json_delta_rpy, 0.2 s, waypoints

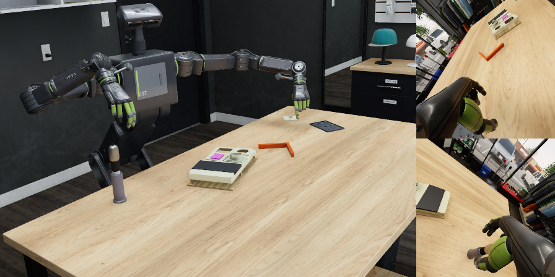R 431 -336 264, 0 -1 -100, 100 0 0, 56, tips 15 11 124, 24 82 126, 6 82 126, -9 40 66, -21 39 59. L 422 599 75, 1 -1 -100, -68 73 -1, 39, tips 15 -10 124, 16 -84 126, 6 -44 74, -10 -40 66, -21 -39 59. Base. Camera 1860 -1133 731, -73 60 -32, 65 76 -6

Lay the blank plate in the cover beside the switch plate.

{"right": {"position": {"x": -0.2, "y": 0.1, "z": 0.0}, "rotation": {"roll": 0.1, "pitch": 0.0, "yaw": 0.0}, "grip": 0.59, "thumb": {"thumb_x": 0.0, "thumb_y": 0.3, "thumb_z": 0.0}, "index": {"index_x": 0.0, "index_y": 0.2, "index_z": 0.0}, "middle": {"middle_x": 0.0, "middle_y": 0.1, "middle_z": 0.0}, "ring": {"ring_x": 0.0, "ring_y": 0.1, "ring_z": 0.0}, "little": {"little_x": -0.7, "little_y": 0.0, "little_z": 0.1}}, "left": {"position": {"x": 0.1, "y": 0.0, "z": 0.0}, "rotation": {"roll": 0.1, "pitch": 0.0, "yaw": 0.0}, "thumb": {"thumb_x": -0.1, "thumb_y": 0.1, "thumb_z": 0.0}, "index": {"index_x": 0.0, "index_y": -0.2, "index_z": 0.0}, "middle": {"middle_x": 0.0, "middle_y": 0.0, "middle_z": -0.2}, "ring": {"ring_x": 0.0, "ring_y": 0.0, "ring_z": 0.1}, "little": {"little_x": 0.1, "little_y": -0.3, "little_z": 0.1}}, "base": {"forward": -14.8, "left": 26.6, "turn_left": 5.6}}
